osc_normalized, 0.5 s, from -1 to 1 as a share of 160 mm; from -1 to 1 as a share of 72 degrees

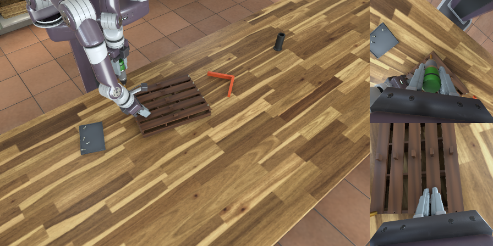R 444 6 60, 1 53 -85, 100 0 1, 8. L 289 -17 191, 0 0 -100, -51 86 0, 33. Base. Camera 1247 -292 1022, -54 33 -77, 51 86 1

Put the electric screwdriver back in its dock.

[0.000, 0.000, 0.000, 0.000, 0.000, 0.000, 0.81, -0.001, -0.001, 0.003, 0.000, 0.000, 0.000, 0.97, 0.000, 0.000, 0.000]
